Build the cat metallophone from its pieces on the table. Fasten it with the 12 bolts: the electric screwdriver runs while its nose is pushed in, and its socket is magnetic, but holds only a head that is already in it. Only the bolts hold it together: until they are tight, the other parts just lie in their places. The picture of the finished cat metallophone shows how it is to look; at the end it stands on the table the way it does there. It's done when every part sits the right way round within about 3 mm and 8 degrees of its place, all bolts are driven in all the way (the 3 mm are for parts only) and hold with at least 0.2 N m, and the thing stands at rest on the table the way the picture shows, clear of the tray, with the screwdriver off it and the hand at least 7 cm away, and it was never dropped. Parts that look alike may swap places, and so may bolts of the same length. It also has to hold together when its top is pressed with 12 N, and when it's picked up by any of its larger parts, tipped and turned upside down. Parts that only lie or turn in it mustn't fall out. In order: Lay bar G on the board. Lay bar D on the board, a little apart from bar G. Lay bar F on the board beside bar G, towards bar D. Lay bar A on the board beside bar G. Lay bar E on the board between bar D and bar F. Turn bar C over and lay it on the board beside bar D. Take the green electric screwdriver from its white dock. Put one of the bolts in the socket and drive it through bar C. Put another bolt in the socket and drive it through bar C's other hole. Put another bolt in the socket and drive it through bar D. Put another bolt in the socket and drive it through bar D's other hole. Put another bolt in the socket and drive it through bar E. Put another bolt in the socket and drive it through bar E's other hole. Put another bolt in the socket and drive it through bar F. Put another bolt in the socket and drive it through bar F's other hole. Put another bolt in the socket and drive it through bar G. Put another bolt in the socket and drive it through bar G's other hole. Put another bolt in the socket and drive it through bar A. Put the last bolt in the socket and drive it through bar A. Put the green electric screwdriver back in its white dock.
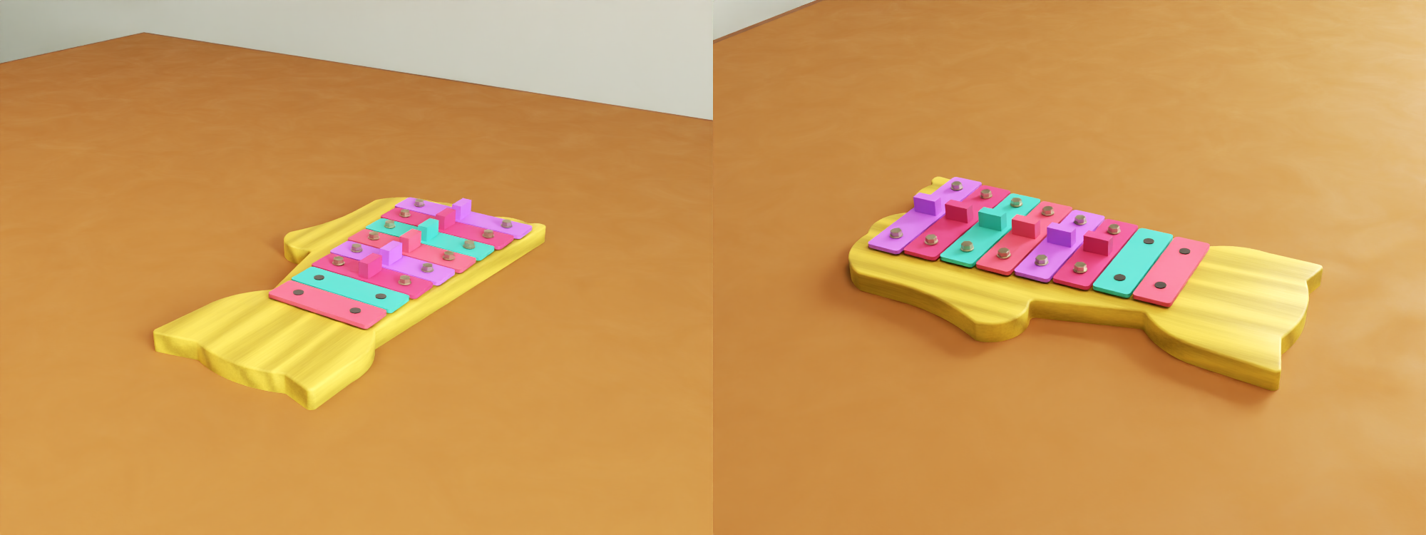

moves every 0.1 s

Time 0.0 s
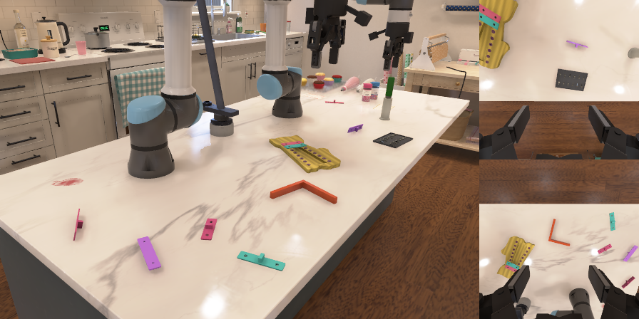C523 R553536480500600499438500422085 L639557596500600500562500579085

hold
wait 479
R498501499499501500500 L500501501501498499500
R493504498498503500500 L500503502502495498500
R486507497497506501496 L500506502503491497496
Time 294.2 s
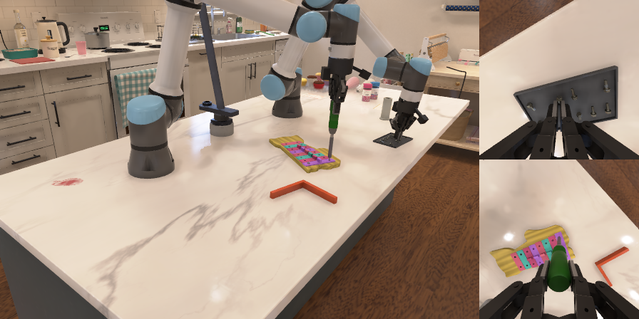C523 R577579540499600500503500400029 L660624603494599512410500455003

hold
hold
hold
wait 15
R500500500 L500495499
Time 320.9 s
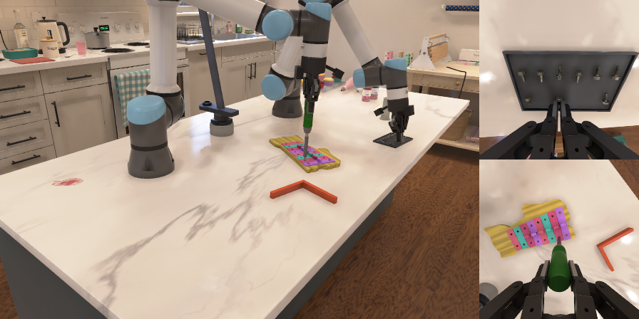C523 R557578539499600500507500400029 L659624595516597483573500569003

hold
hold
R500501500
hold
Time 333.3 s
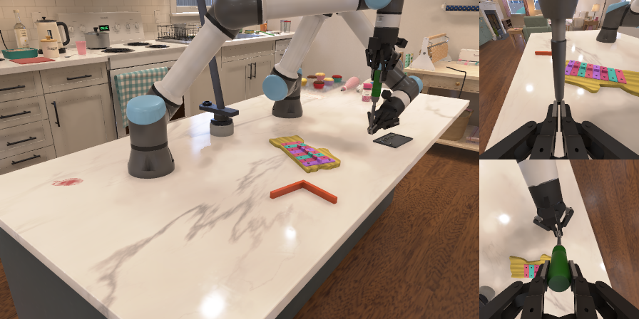C523 R618559566499600500546500411029 L620606567433543440434501575003

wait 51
R500500499500499500500
R499501498500498500500
R498503498500498500500
R499504499
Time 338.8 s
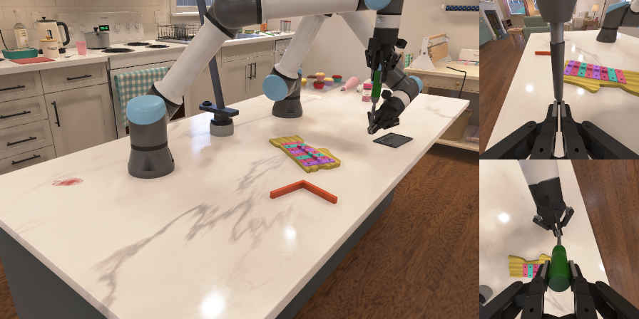C523 R618559565499600500548500412029 L620606567433543440434501575003

R500504500
R500502501
hold
R499500501
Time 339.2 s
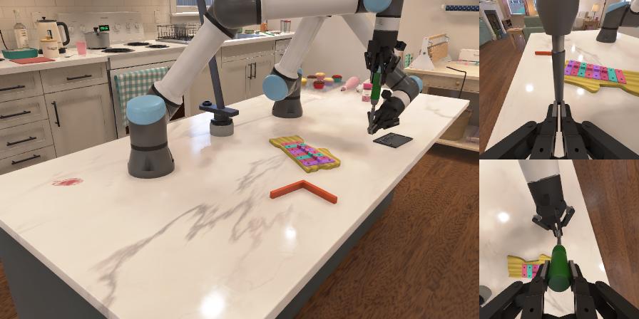C523 R617561565499600499548500412029 L620606567433543440434501575003

R499501500
hold
hold
R500500500
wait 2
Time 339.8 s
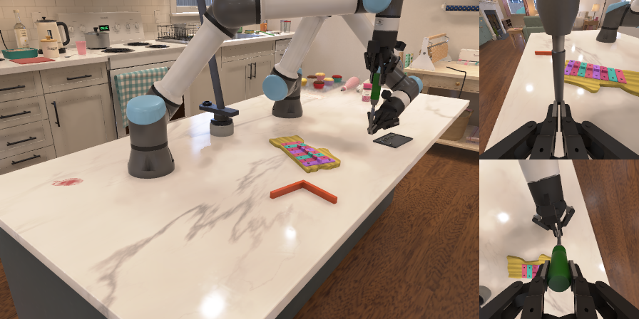C523 R617561565499600499548500412029 L620606567433543440434501575003

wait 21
L500500500500500500514
L500500500500500500506
hold
hold
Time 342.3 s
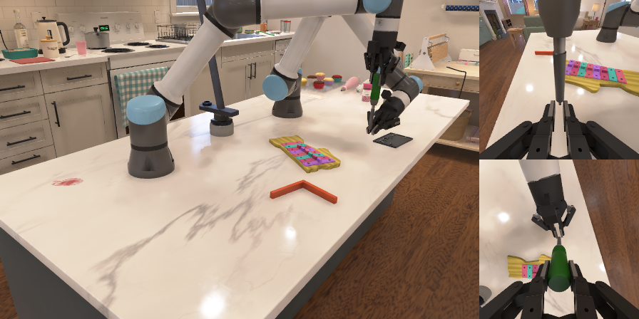C523 R617562565499600500548500412029 L620606567433543440434501575012

hold
hold
L501499501
L506496505
R500497500 L511494510500501499500
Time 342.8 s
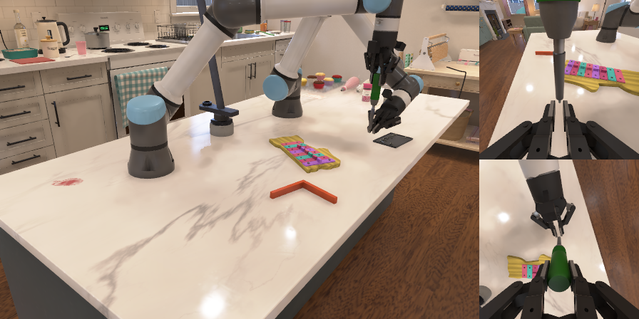C523 R617561565499600500548500412029 L622605569433543440434501575012

R500491499 L515493515500505495500
R496487497 L514495516500509491500
R484490492 L511498514499511488500
R470497487 L508502511499512486500
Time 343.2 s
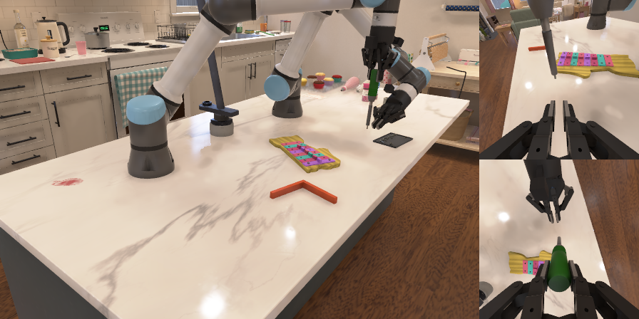C523 R612558563499600500548500412029 L627603575432552448445511583012

R460504483 L507503510499512486500
R455508481 L506503510499513486503
R454509482 L506503509500513486503
R453508482 L506503509500512485495
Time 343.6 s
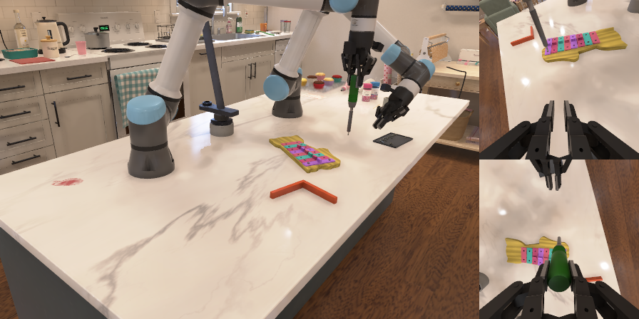C523 R595561556499600500548500412029 L629605579435564458462521590015

R453508481 L506502509499512485500
R457511482 L506502509499512486500
R467521486 L506502509500512486500
R477528491 L506502509500512486500
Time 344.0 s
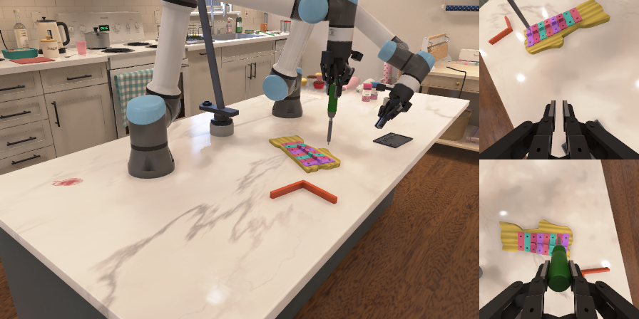C523 R576570548499600500548500412029 L633606584445578470488528595011

R489526495 L506501509499512486500
R497518498 L506502509499512486500
R500511499 L507502509500512485503
R500505499 L507502509500512485500
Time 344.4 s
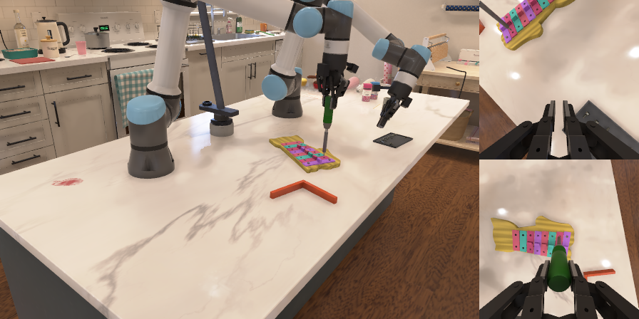C523 R574577546499600500548500412029 L635607587456587477508530595012

R500502500 L506503509499512486500
L506503510499512486496
L506503509499512486500
L507502509499512485500
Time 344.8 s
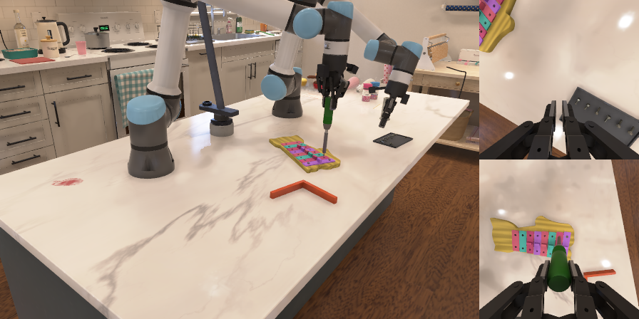C523 R574577546499600500548500412029 L638608592474595482535527590010

L507502509499512485500
L506502509500512486500
L507502509500512486500
L507503509499512486500
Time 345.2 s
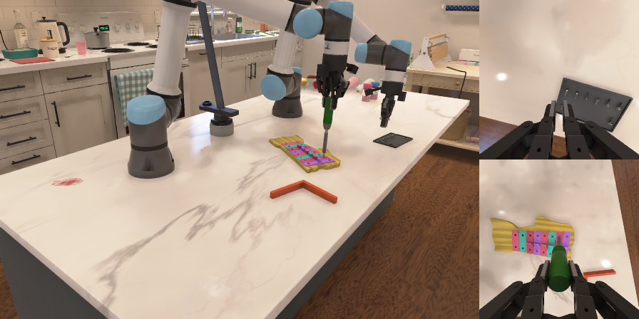C523 R574577546499600500548500412029 L642609596492598485556518581010

L507504508499512485500
L507506508499511486503
L507510507499512486503
L508514506499511487500
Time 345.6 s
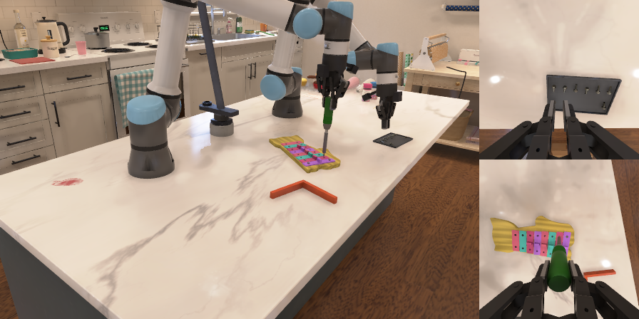C523 R574577546499600500548500412029 L645612599509598483572505569013

L507521502499507491496
L506525498500504494500
L504521497500502497500
L502512498
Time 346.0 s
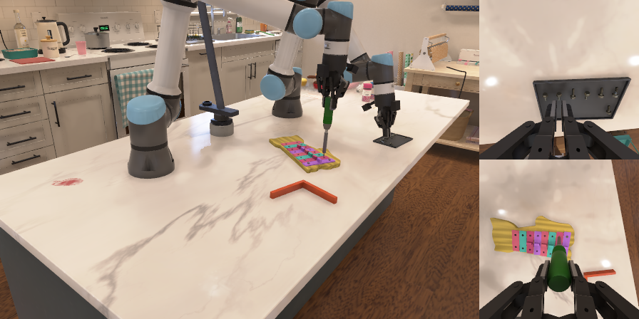C523 R574577546499600500548500412029 L647621599515597482576500565007

L501505499
hold
hold
hold
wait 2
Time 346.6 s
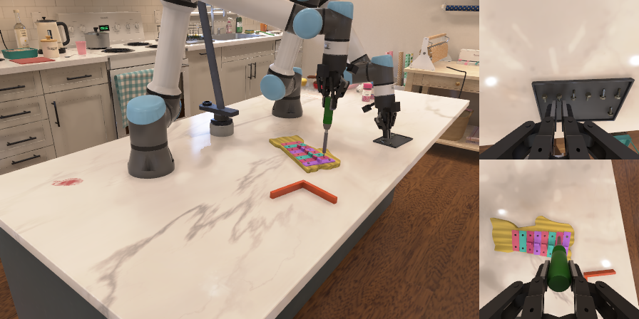C523 R574577546499600500548500412029 L647622599515597482576500565007

hold
hold
hold
hold
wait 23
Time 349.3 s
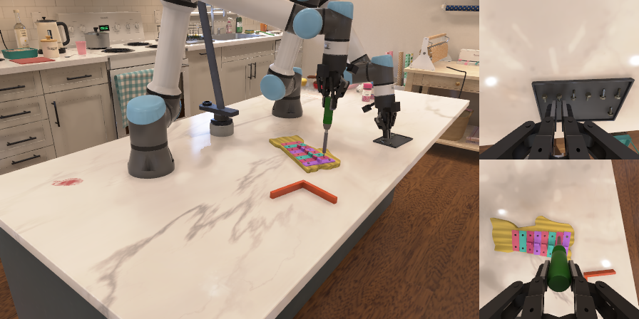C523 R574577546499600500548500412029 L647622599515597482576500565007

hold
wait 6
L500501500
R501500500 L500503499
R501500499 L501505499
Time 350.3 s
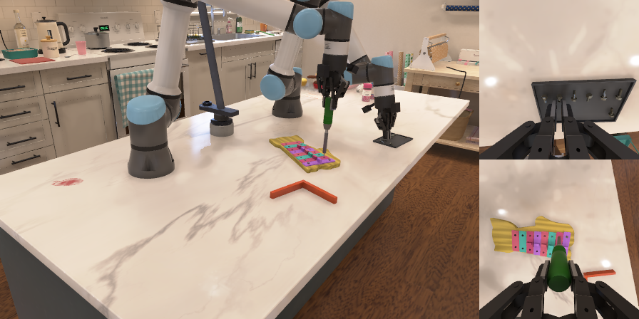C523 R574578546499600500548500412029 L647623598515597482576500565007

L501505499500501500500
R500500500 L501504500
hold
R500500500
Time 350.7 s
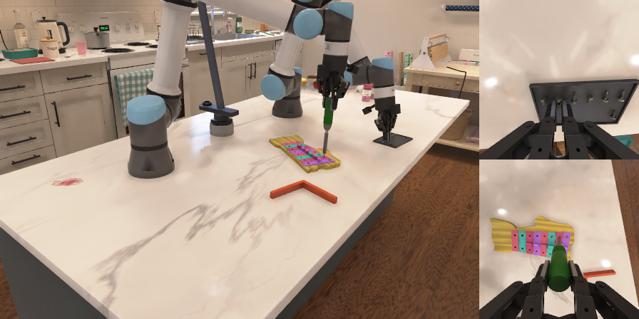C523 R574578546499600500548500412029 L648624598515597481577500564007

R501500500
hold
R500500500 L500500500500500500493
hold
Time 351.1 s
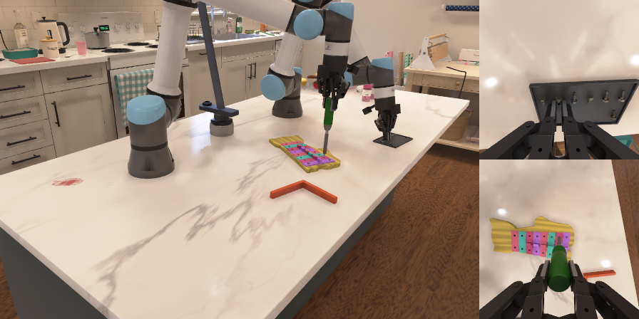C523 R575578546499600500548500412029 L648624598515597481577500564007

R500500500
R500500500
hold
R500500500
hold
R501501500
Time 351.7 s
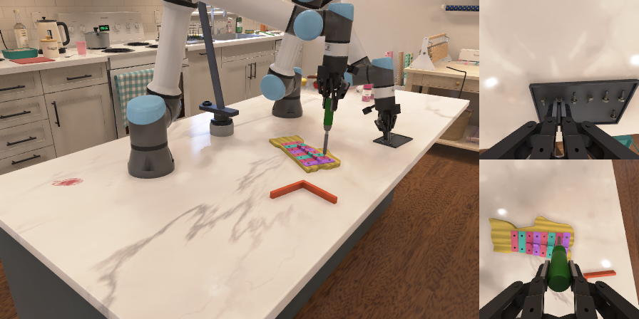C523 R575579546499600500548500412029 L648624598515597481577500564003

hold
hold
hold
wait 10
R500501500 L500496500
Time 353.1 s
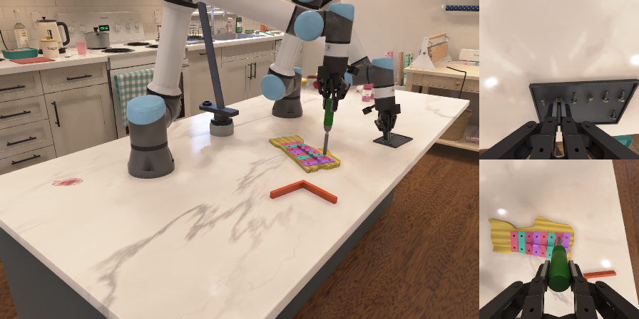C523 R575579546498600500548500412029 L648624598515597481577500564003

R500502501 L500489500
R500503501 L499479499500499501500
R500503500 L498470497500497503500
R500503500 L495470495501494507500
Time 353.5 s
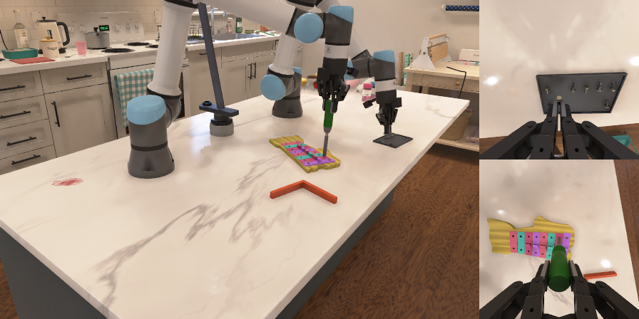C523 R575580546498600499548500412029 L647615598514597481575502566003

R500503500 L492477493501491511500
R500505500 L491483492501489513500
R500505500 L491489491502489514500
R500505500 L491494491502489514500
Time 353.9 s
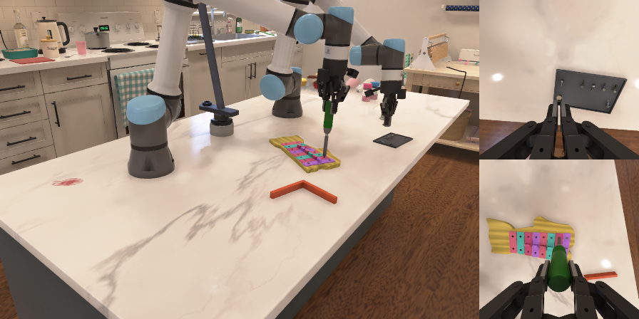C523 R575581546498600499548500412029 L644608595502599484565511575003

L491497491501489514500
R499505500 L491498491501488514500
L491499491501488514500
L491499491500489513500
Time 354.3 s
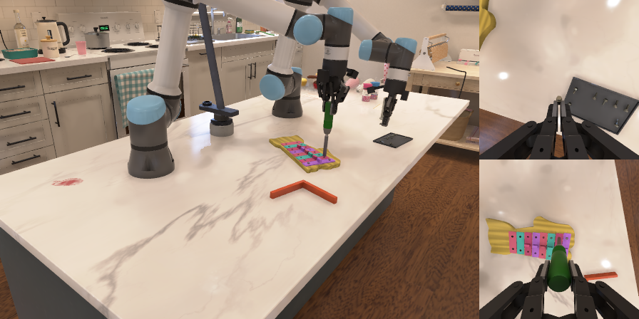C523 R575581546499600499548500412029 L639606590482597484544522587003

L491500491500489513500
L492500491501488514500
R500505500 L492501491501488514500
L492501491501488514500
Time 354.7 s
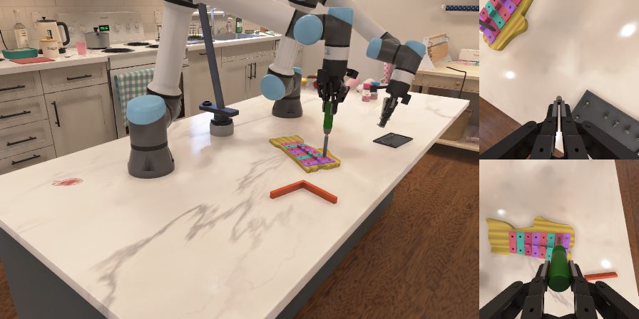C523 R575581546498600499548500412029 L636606587468593481526527593003

L492501491501489514500
R499505500 L492500491501489514500
L492500491500488513500
R500505500 L492500490500488513500
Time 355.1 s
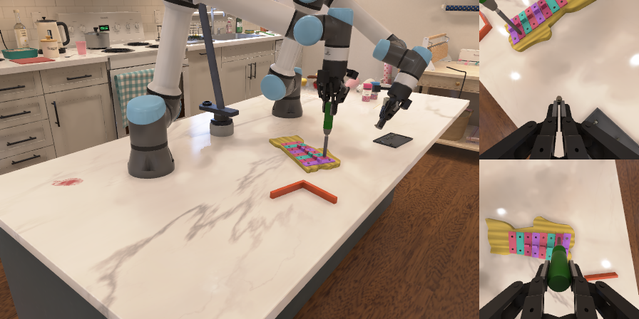C523 R575582546499600499548500412029 L632606582452584475500529596003

R500505500 L492500490501488514500
L492500491501488514500
L492500491501488513500
L492500491501489513500
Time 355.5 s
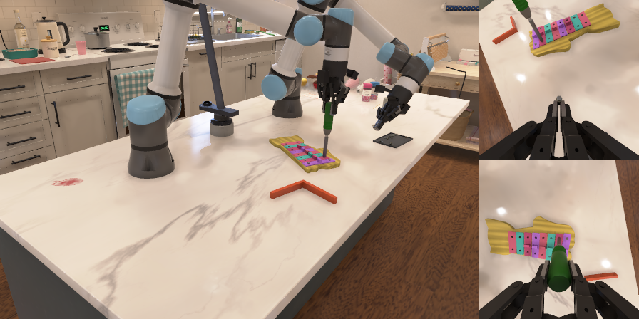C523 R575582546498600500548500412029 L628606578441574466477525594003

L492500491500489514500
L492499491500488514500
L492499490501488514500
L492500490501488513500
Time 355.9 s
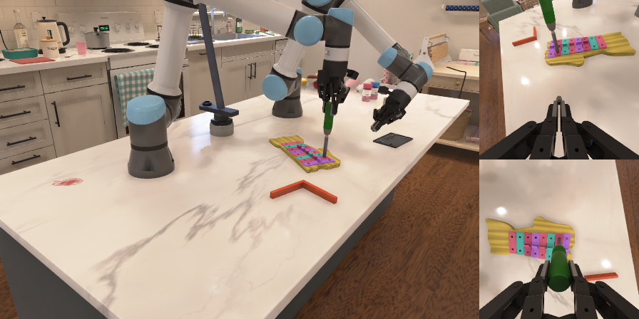C523 R575582546498600500548500412029 L625606574434561456456517588003

L492500490501488513500
R499504500 L493500490500489513500
L493500491500489512500
L494500492500490511500
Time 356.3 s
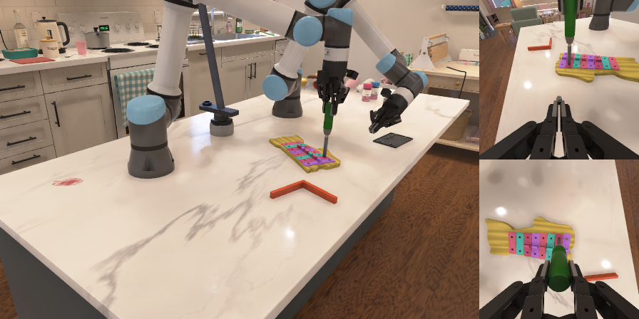C523 R575582546499600500548500412029 L622606569432549445440506580003

L495500493500492509500
L497501496501495506500
hold
L500500500
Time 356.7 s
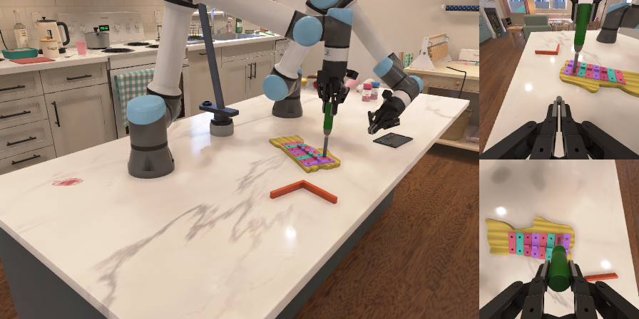C523 R575582546499600500548500413029 L620606567432543440433499575003

hold
hold
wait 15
R499501500
R499498500
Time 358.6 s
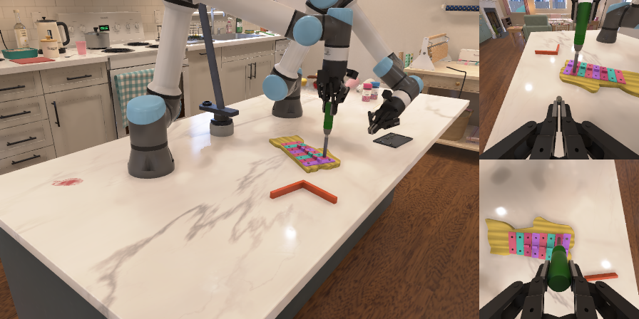C523 R575582546499600500548500412029 L620606567433543440433499575003

R499495499
R499492499
R500484500
R501476501
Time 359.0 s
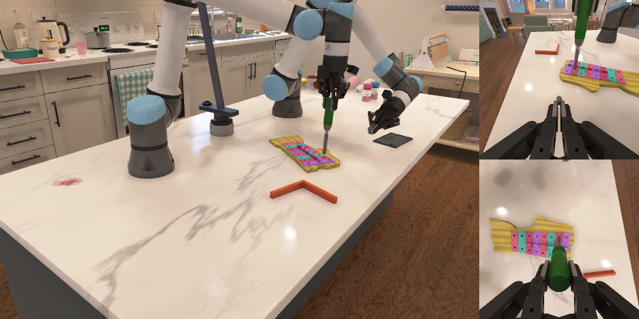C523 R575577546499600500548500412029 L620606567432543440433499575003

R504468503500499500500
R509461505500498500500
R520461509500496500500
R532469514501493500500
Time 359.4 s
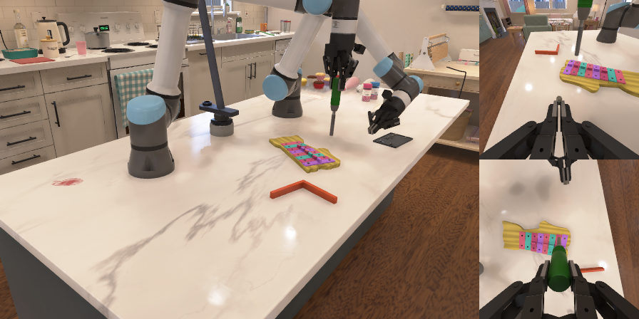C523 R581561549499600499552500415029 L620606567433543440433499575003

R541478518501491501500
R546482521500490500500
R547487520500490500500
R546488520501490500500
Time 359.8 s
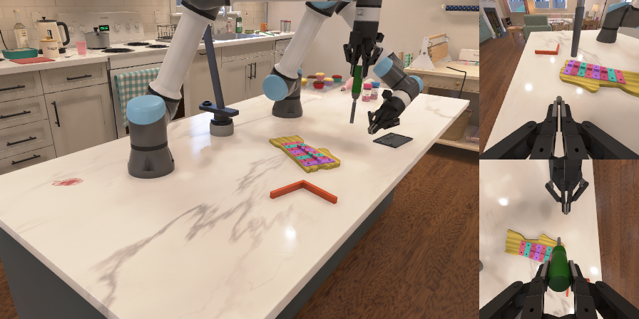C523 R601553558498600499564501424029 L620606567433543440433499575003

R546490520501490499500
R545494520500490499500
R534505514500493500500
R518518506501496500500
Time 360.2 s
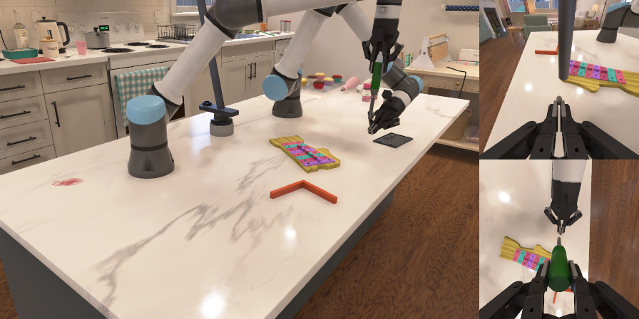C523 R617554565498600499573501432029 L620606567432543440433499575003

R507519501
R502512500500500499500 L500500500
R500505500
R499501500
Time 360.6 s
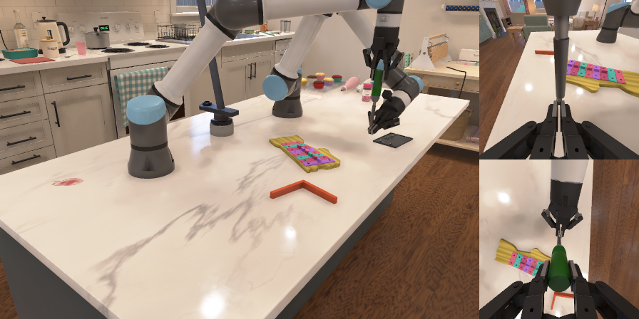C523 R618559566499600500574501433029 L620606567433543440433499575003

hold
hold
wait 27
R500501499
R500504497500501500500
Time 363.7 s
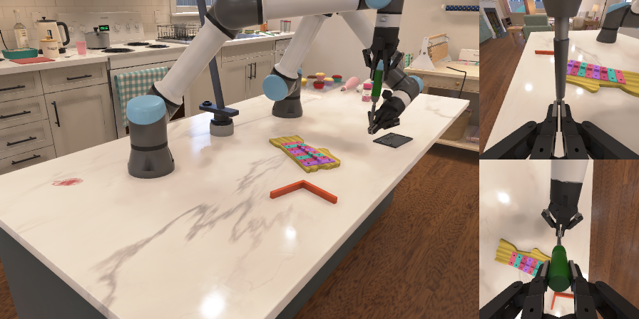C523 R618559566499600500574501433029 L620606567432543440433499575003

R500505497
R499503499500501500500
R499502501
R499501502
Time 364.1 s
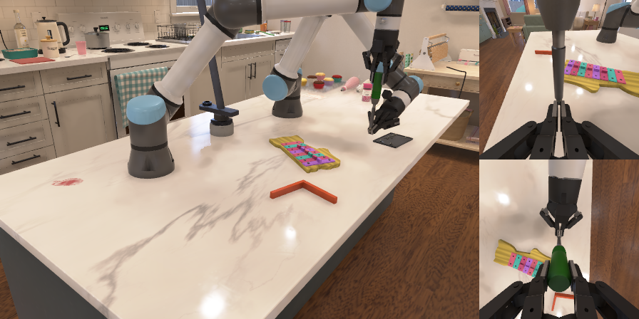C523 R618561565499600500573501431029 L620606567433543440433499575003

R500502501 L500499500
R500502500
R500502500
hold
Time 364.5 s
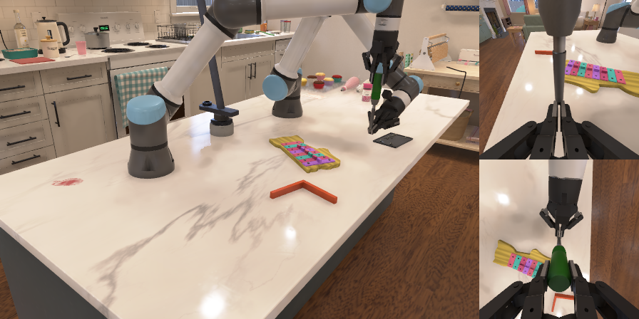C523 R618561565499600500573501431029 L620606567433543440433499575003

hold
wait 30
L500499500499500500514
L500500500499500500506
hold
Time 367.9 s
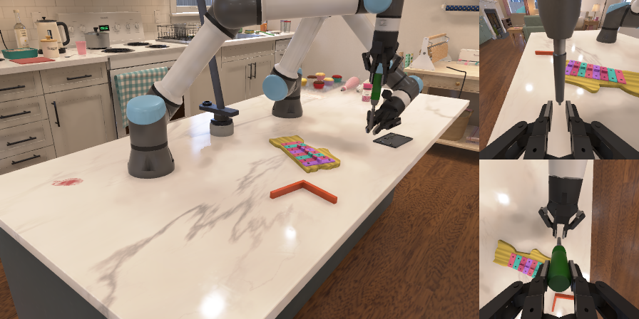C523 R618562565498600500573501431029 L620606567433543440433500575015

hold
hold
hold
hold
L503498503
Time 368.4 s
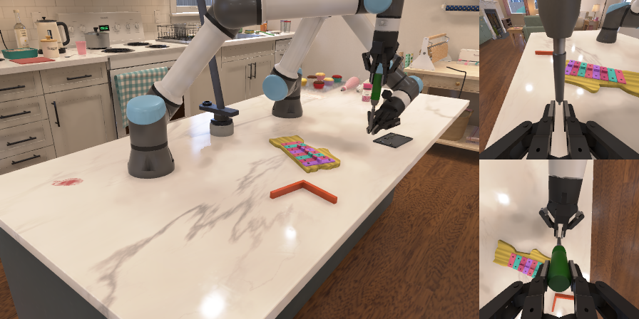C523 R618562565499600500573501431029 L620606567432543440433500575012

L507495507
R500495500 L513494512503498500500
R500489500 L519494515507495500500
R492488497 L518496515510492500500
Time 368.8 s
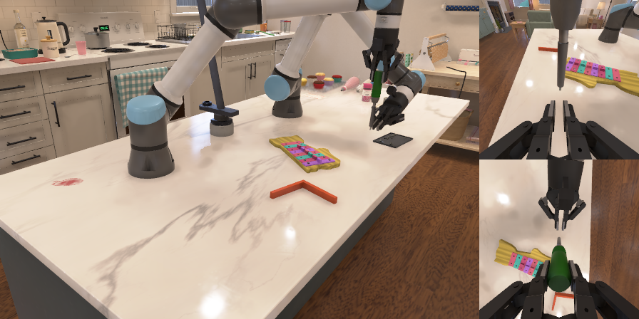C523 R617559565499600500573501431029 L627603573436547439429495571012

R478492493 L514499513513490499500
R466497490 L511502512515489499500
R458503488 L511502512514489499503
R454506487 L510503511514489499500
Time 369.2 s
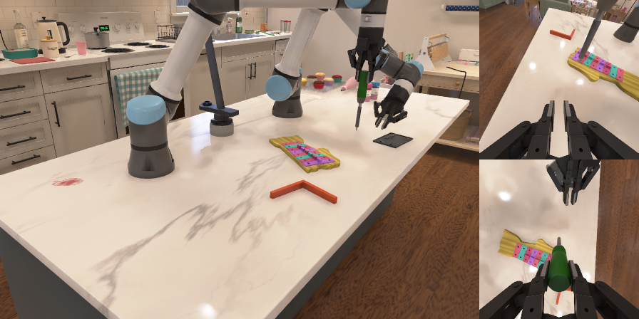C523 R602559560499600500573501432029 L632604579446560441419482556015

R453505487 L510503510514489498496
R453504486 L510503511514489498500
R453504485 L510502511515489499500
R454504485 L511502511515489499500
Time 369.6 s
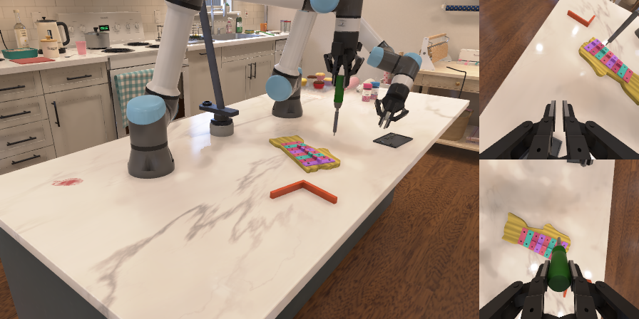C523 R583561554499600500573500431029 L636605583455571446412474539010

R455504486 L511502511514489498500
R455505487 L510503511514489499500
R455506487 L510503511515489499500
R461513489 L510503511515489498500
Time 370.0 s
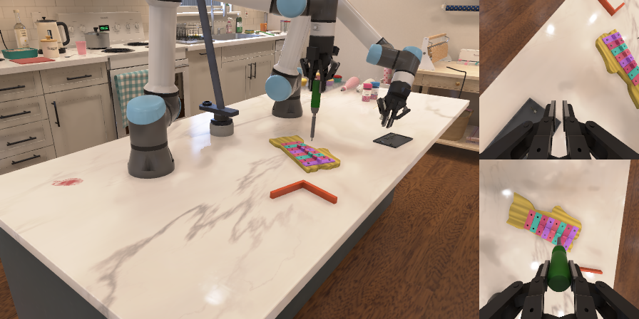C523 R561565548499600500573500431029 L641607589466584457406468514010

R471523492 L510502511514489498500
R484526496 L510502512514490499500
R494522498 L511502512515489499503
R499515499 L511503511515489499503
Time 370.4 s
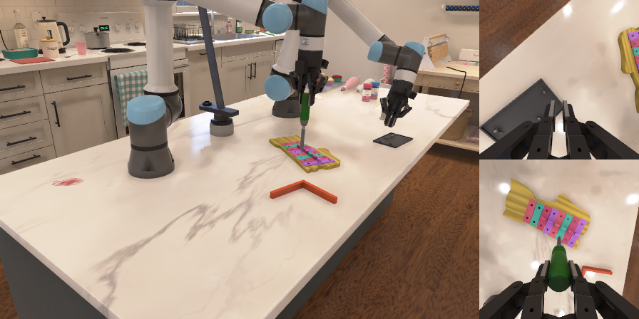C523 R555575546499600500573501431029 L646608594473592471405469491014

R500509500 L511502511514489499503
R500504500 L510502512514489499496
L510502512515489499500
L510503511515489499500
